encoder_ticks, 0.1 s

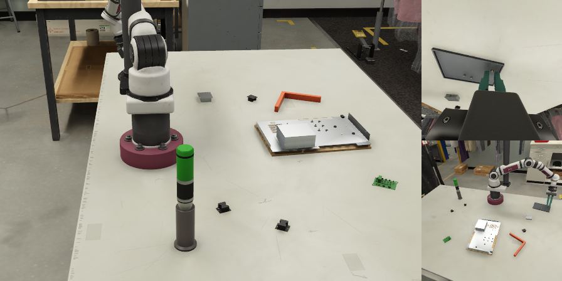R joints -103 65 61 -48 73 -83, -14 515 785, 42 0 -91, 0 100 0, 11. Camera 1 -1324 1496, 11 88 -47, 99 -11 2
880,2792,2742,1501,2882,1100,11

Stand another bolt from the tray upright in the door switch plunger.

881,2806,2728,1502,2888,1108,11
